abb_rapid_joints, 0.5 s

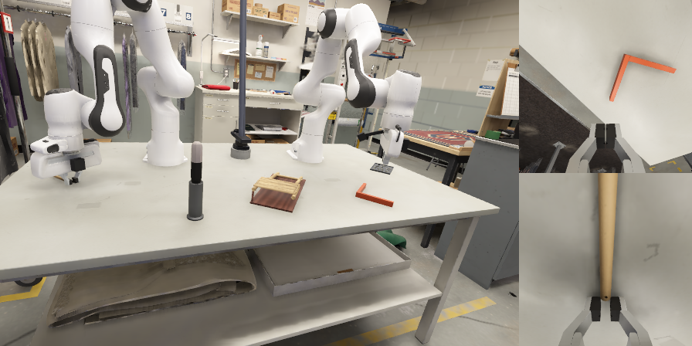R joints -48 20 -2 156 10 4 -104, 290 -663 17, 0 0 -100, -69 73 0, 10. L joints 21 13 -17 129 6 39 52, 598 321 171, 0 0 -100, -80 61 0, 1. Camera 1292 -425 406, -87 36 -33, 35 93 10
T_ROB_R: MoveAbsJ [-48.4,20.4,-1.9,155.5,9.8,4.3,-103.7], vmax, fine, tool0;
T_ROB_R: g_MoveTo 10.4;
T_ROB_L: MoveAbsJ [21.3,12.7,-17.1,129.1,6.3,38.9,52.4], vmax, fine, tool0;
T_ROB_L: g_MoveTo 1.2;

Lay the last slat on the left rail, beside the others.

T_ROB_R: MoveAbsJ [-40.1,5.0,-8.7,159.8,2.7,15.4,-95.6], vmax, fine, tool0;
T_ROB_R: g_MoveTo 7.6;
T_ROB_L: MoveAbsJ [21.3,12.7,-17.2,129.1,6.1,38.8,52.5], vmax, fine, tool0;
T_ROB_L: g_MoveTo 5.6;
